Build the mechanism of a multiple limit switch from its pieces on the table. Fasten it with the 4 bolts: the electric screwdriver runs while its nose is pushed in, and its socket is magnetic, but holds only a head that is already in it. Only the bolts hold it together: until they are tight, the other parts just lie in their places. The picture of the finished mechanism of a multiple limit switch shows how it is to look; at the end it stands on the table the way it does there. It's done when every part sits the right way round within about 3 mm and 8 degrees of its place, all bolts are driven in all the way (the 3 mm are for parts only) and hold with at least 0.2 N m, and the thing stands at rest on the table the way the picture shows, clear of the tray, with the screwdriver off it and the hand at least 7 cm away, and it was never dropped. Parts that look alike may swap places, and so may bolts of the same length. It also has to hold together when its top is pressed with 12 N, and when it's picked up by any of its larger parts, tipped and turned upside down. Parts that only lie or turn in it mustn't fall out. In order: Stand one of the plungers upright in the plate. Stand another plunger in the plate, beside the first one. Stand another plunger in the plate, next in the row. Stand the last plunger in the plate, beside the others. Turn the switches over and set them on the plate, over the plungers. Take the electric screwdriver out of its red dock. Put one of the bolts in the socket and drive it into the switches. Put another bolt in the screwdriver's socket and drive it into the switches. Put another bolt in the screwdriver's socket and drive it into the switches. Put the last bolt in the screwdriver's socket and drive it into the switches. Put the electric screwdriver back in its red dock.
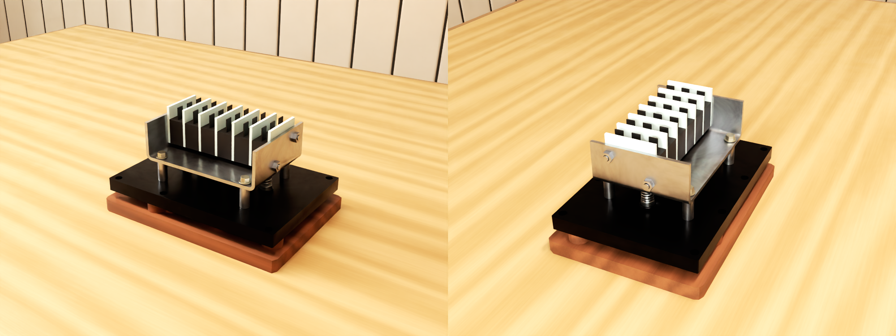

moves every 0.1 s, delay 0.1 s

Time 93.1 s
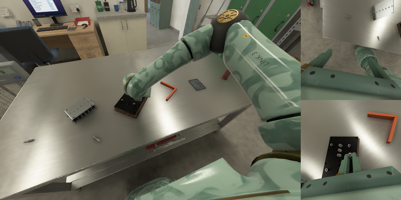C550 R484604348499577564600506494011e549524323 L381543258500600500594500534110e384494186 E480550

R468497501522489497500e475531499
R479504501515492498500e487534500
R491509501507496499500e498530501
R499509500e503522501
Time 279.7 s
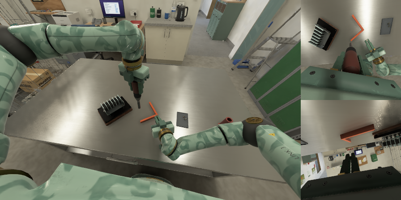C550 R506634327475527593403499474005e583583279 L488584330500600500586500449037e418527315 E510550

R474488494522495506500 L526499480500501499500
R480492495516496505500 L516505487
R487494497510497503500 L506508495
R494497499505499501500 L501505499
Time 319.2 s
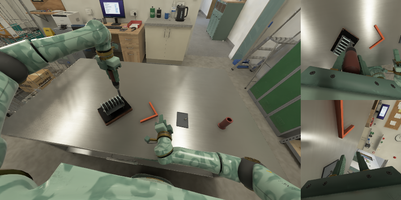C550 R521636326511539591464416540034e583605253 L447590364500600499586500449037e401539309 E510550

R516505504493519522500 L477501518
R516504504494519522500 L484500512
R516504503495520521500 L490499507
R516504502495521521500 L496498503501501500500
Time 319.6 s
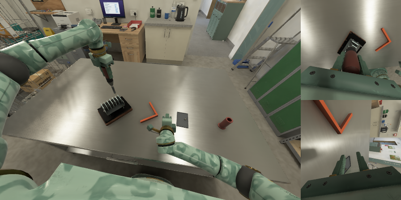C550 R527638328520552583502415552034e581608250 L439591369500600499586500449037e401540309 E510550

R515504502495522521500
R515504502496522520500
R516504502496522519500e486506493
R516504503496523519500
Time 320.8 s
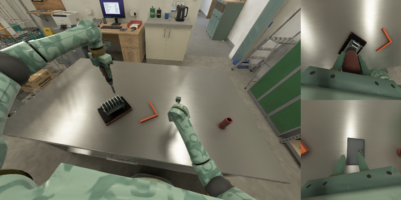C550 R547643333528587540596471498034e557614244 L439591370500600500586500449037e401541309 E510550

R514503502496526515500e482494513
R514504502495526514500e492493517
R514504503495527513500e498492519
R514503503495527513500e500491519
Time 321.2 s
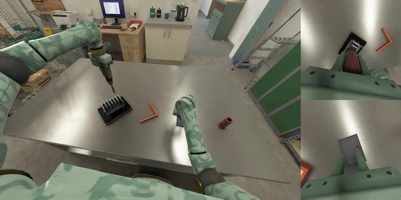C550 R553646334520595524591491460034e550611249 L439591370500600500586500449037e401541309 E510550

R514502502494527512500
R514502502494526512500
R512502503494525511500e502489519
R511501502494522510500
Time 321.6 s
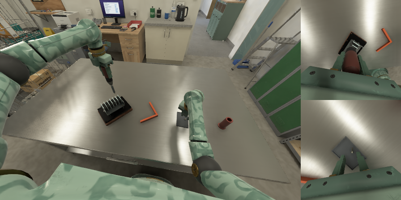C550 R559647335508599509568501427034e548607258 L439591370500600500586500449037e401541309 E510550

R510500502495518508500
R506500501496513505500
R505499501498508503500
Re505499502
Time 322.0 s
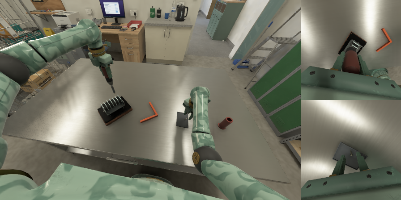C550 R563648336499600501548501412034e549602265 L439591370500600500586500449037e401541309 E510550

hold
hold
R500500499500500500500
hold
hold
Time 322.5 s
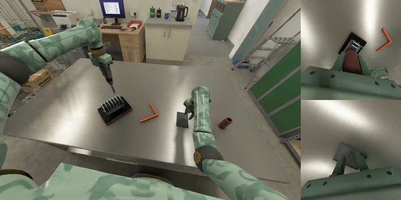C550 R564648336498600501546502411034e551602265 L439591370500600500586500449037e401541309 E510550

hold
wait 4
L501503499
L502509499
L502516499500500501500
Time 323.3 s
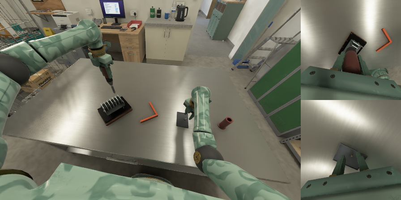C550 R564648337498600501546502411034e550602265 L439592370500600500586500449037e401542309 E510550

L501522499
L501522499
L500516499
L500509499
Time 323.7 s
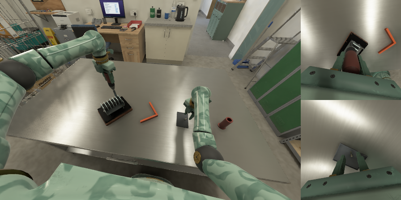C550 R564648336498600501546502411034e550602265 L439602370499600500586501449037e402546309 E510550

hold
hold
hold
hold
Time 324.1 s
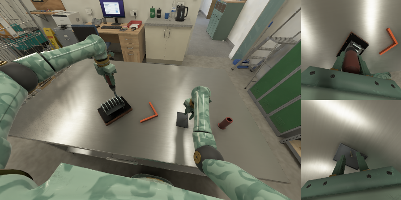C550 R564648336498600501547502411034e550602265 L439604370499600500586501449037e402547309 E510550

hold
hold
hold
hold
hold
L500498499
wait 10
L500499499
L501500499
hold
hold
hold
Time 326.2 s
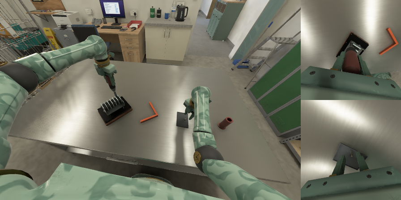C550 R564648336498600501547502411034e550602265 L439604370499600500586501449037e402547309 E510550

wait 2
L500500500
L500503500
L500504499
L500504499
L500505499
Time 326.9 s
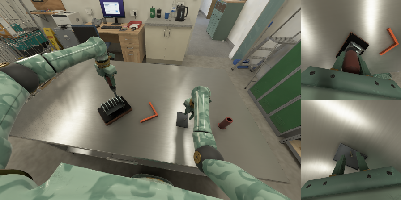C550 R564648336498600501546502411034e550602265 L440606370499600500586501449037e402548309 E510550

L500505499
L500506499
hold
L500504500
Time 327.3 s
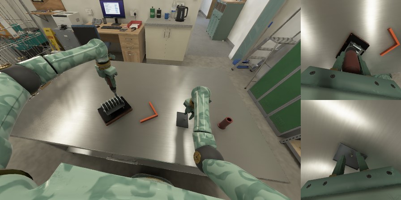C550 R564648337498600501547502411034e550602265 L440608370499600500586501449037e402549309 E510550

L499504500
hold
hold
L500504499
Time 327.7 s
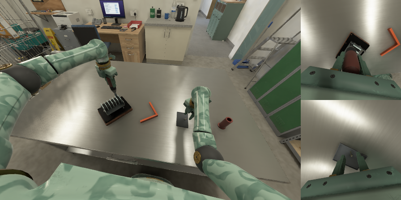C550 R564648337498600501547502411034e550602265 L439608370499600500586501449037e402549309 E510550

hold
Le499510498
hold
L499505500
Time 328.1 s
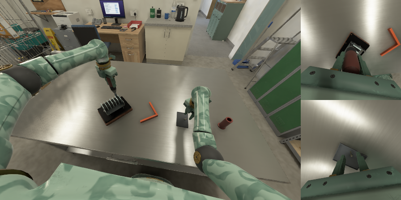C550 R564647337498600501547502411034e550602265 L440608370499600500586501449037e402550309 E510550

hold
L500504499
R500502500500500500477
R499507500 L499505499
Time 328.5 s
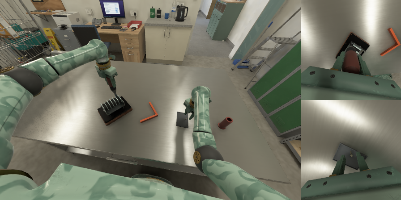C550 R564647337498600501547502411034e550602265 L440608370499600500586501449037e402551309 E510550

R499512500499499499500
R500516500
R501516501500499500500
R501512500 L500505500
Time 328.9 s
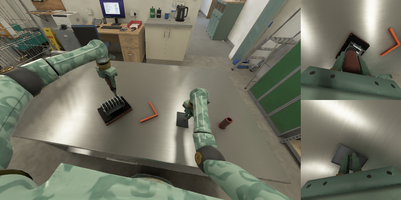C550 R563652337499600500547500412011e552603265 L439608370499600500586501449037e402551309 E510550

R500506500
hold
hold
R500501500500500500497
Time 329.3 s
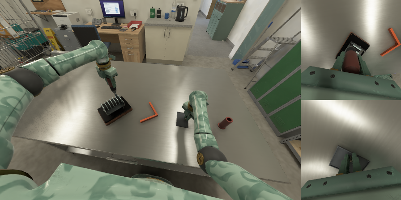C550 R564655337499600500548501412011e554603265 L440609370499600500586501449037e403551309 E510550

R500501500500500500505 L500505499
hold
hold
L499505500
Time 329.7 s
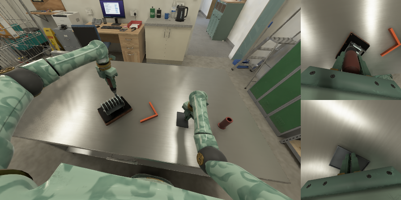C550 R564655337499600500548501412006e553603265 L440609370499600500586501449037e402552309 E510550

R498501501
R496500501
R494500501 L500505499
R494500500500500500505
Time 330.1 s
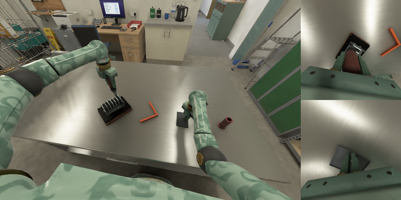C550 R563655337499600500548501412006e553603265 L439609370499600500586501449037e402552309 E510550

R495500500
hold
L500505500
hold
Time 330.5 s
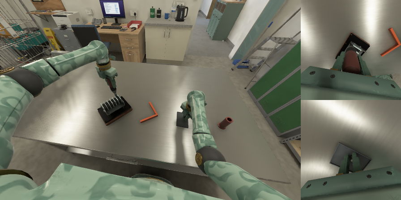C550 R561656337499600500548501412011e552603265 L440609370499600500586501449037e402552309 E510550

R501501501
R502503502
R501503501
R500502500
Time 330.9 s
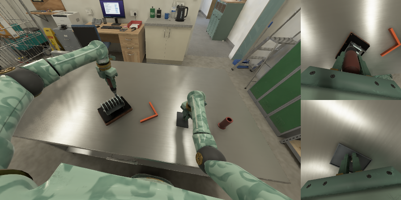C550 R561656337499600500548501412011e553603265 L440609370499600500586501449037e403552309 E510550

R500502500
hold
R501501500500500500495 L500506499
hold
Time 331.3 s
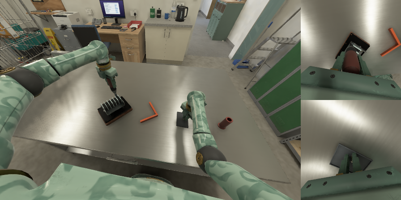C550 R561656337499600500548501412007e553603265 L440609370499600500586501449037e403552309 E510550

hold
R500501501 L499506500
hold
hold
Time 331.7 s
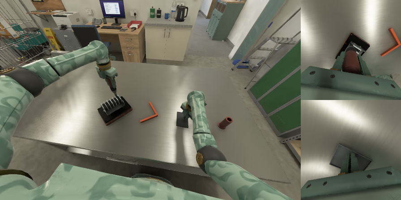C550 R562656337499600500548501412004e553603265 L439609370499600500586501449037e403552309 E510550

hold
R500501500500500500496
hold
hold
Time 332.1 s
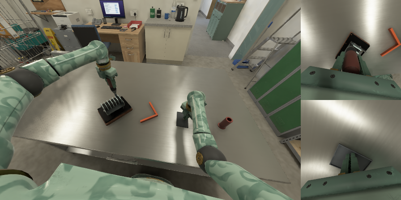C550 R562656337499600500548501412003e553603265 L439609370499600500586501449037e403552309 E510550

R500501501500500500509
hold
hold
R500501500500500500509
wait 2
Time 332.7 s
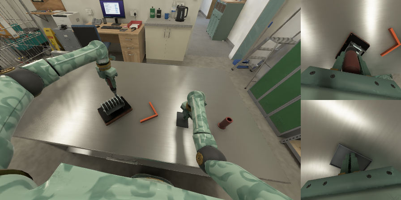C550 R562656337499600501548501412004e553603265 L439609370499600500586501449037e403552309 E510550

hold
hold
hold
hold
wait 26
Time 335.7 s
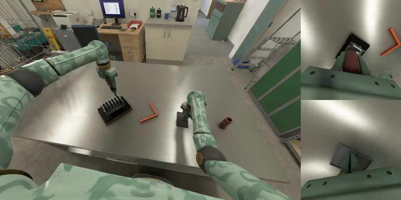C550 R562656337499600501548501412004e553603265 L439609370499600500586501449037e403552309 E510550

hold
hold
hold
hold
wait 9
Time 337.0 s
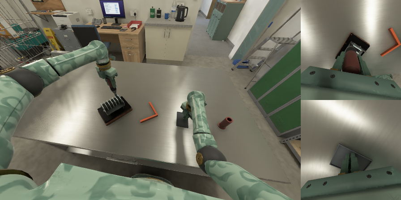C550 R562656337499600501548501412004e553603265 L439609370499600500586501449037e403552309 E510550

R500498500 L500503500
R500492500 L499497500
R498486500501496499500 L499487499
R495484499503489496500 L499476499
R491486498505483492500 L501463497
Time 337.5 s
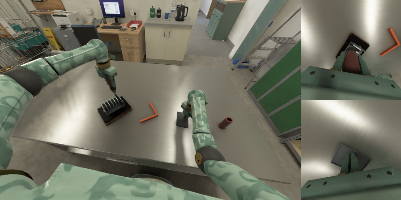C550 R561653337500600501550501413004e551603264 L439607370499600500586501449037e402551308 E510550

R488491497506477490500e503510483 L506458493
R487495497507474489500 L516463487
R487496497507473488500 L528475479
R487496497506473488500 L535486472
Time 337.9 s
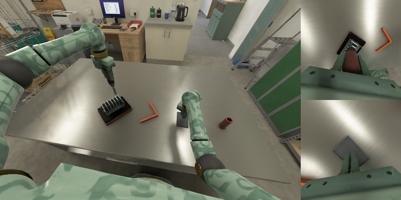C550 R556649336512599512575499434004e552607258 L442592367499600500586501449037e401543308 E510550

R485496497505473487500 L537491468
R485496497505473487500 L537493468500500499500
R486495497505473486500e519504490 L538494469
R487495497505474486500 L538495470
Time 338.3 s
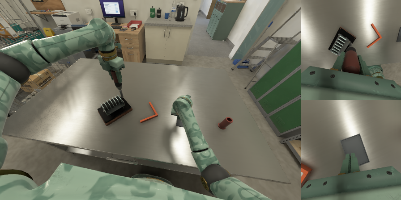C550 R550647335523593528594486470004e556611251 L458587354499600501586501449037e402539309 E510550

R486496498504474486500 L538494469
R485496498504474485500 L538494469
R485495497504474484500 L537494470
R486495497504475483500 L537494471
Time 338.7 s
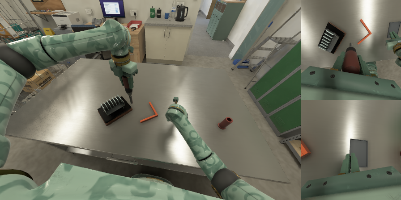C550 R543645334529585545593464507004e565612248 L474586341499600501586501449037e408536312 E510550

R486494497504476483500e519496504 L538495471
R485494498503476483500 L535496474
R485495498503476482509 L531497476
R485494498504476481500 L521501483
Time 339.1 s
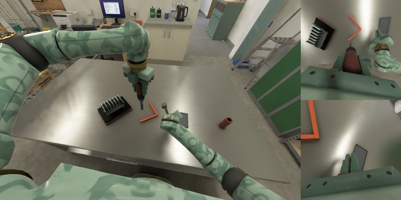C550 R537643333530574561571440537005e572610250 L490584329499600501586501449037e420532316 E510550

R484494497504477481500 L510507491
R484494497505478480500 L502508497
R484494497505478479500e511491512
R484494497505478479500
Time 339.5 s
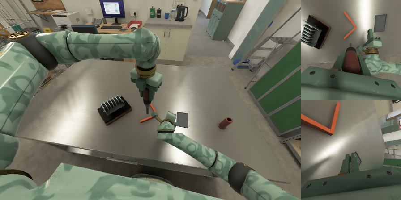C550 R530641332526561575534421552005e577608253 L496587324500600500586501449037e425533317 E510550

R484493498505479479500
R484493498506480479500
R484494497506480478500
R484494497507481477500
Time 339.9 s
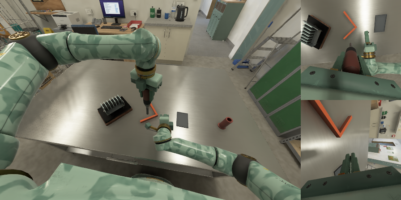C550 R523638331518547587489413549005e581604258 L496587324500600501586500449037e424533317 E510550

R483494497508482477500e501488516
R482494496508482477500
R483494496508483477500
R483494496509483477500
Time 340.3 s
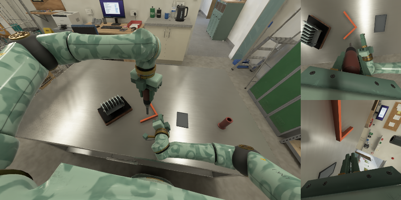C550 R515636330506532595447421530005e581599265 L496587324500600501586501449037e424533317 E510550

R482494496510484476500
R482494495511485476500e493488516
R482493495512485476500
R482493495513486476500
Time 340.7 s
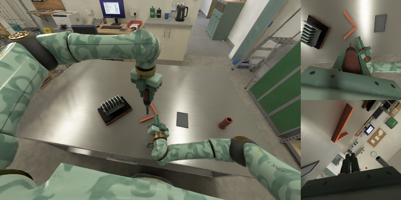C550 R507633328489516598414448499005e578593273 L496587324500600500586501449037e424533317 E510550

R483494495513487477500
R484494495512489478500
R486495496512491481500
R488496496510492485500e490490510
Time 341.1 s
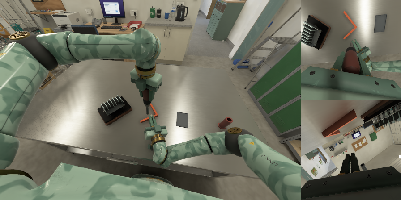C550 R500630326475504597404483476005e574589278 L496587324500600501586501449037e424533317 E510550

R492497496506494489500
R496499498503497494500
R499500499502499498500
hold
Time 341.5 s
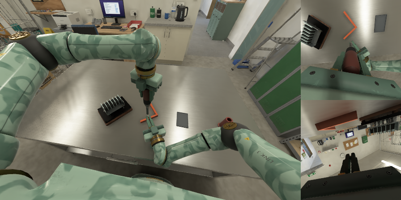C550 R497630325468500595405499468005e572587280 L496587324500600501586500449037e424533317 E510550

hold
hold
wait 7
L501501498
L502505496
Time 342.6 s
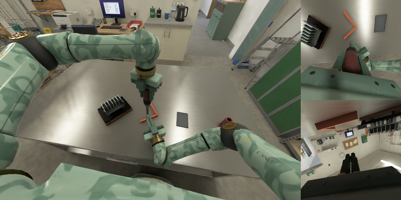C550 R497630325468499595405499468005e572587280 L496587324500600501586500449037e425533317 E510550

L501506496
L500505497e499509501
R499498499 L500505498
L500505499
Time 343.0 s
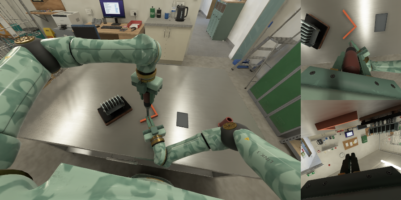C550 R497629325468499595405499468005e572586280 L496590323500600501586500449037e425535317 E510550

R500499500 L500504499
L499504499
R500498499501500500509 L499504499
R500498500 L500503499
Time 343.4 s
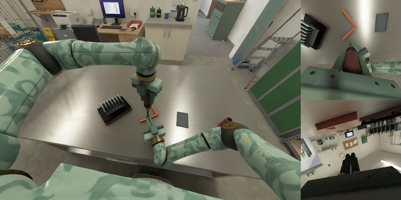C550 R497630325468500595405500468005e572586280 L496592323500600501586500449037e424537317 E510550

L500501501
L499498502
L499499502
L499502501500499500500
